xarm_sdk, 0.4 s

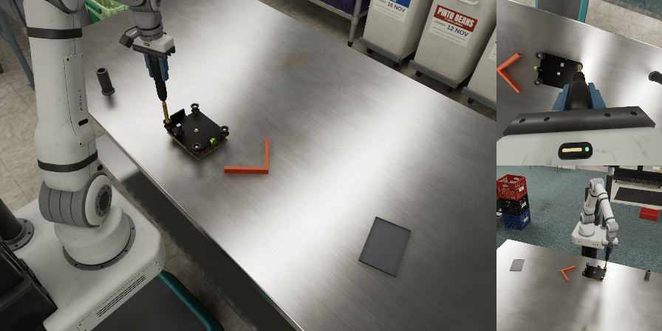R 459 263 226, -4 -4 -100, -29 96 -2, 34. Base. Camera -43 -594 923, 47 46 -75, 70 -72 -1
arm.set_servo_cartesian([458.8, 262.9, 226.0, -178.7, -2.7, -163.2])
arm.set_gripper_position(263)
base.move(0.0, 0.0, 0.0)

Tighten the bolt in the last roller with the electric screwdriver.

arm.set_servo_cartesian([458.4, 263.3, 222.7, -178.7, -2.7, -163.2])
arm.set_gripper_position(2)
